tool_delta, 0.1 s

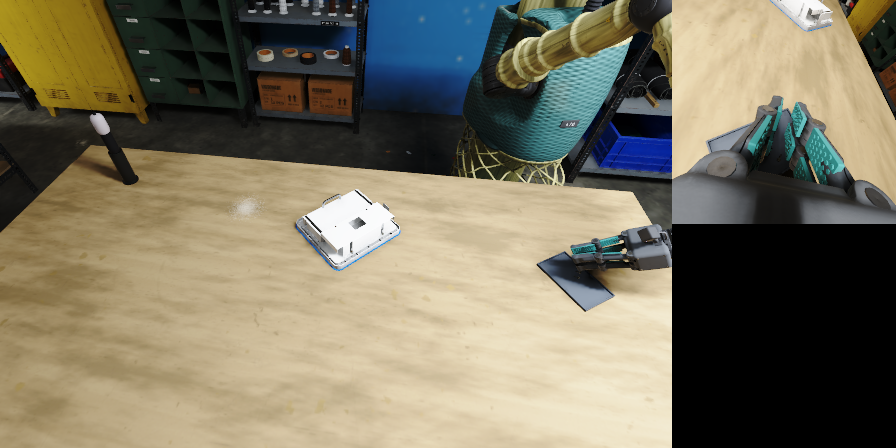R 568 671 517, -75 61 26, 29 -5 95, 15. Base. Camera 750, 0 73 68, 100 1 0

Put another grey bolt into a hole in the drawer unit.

R486508492488509511495 B500500500
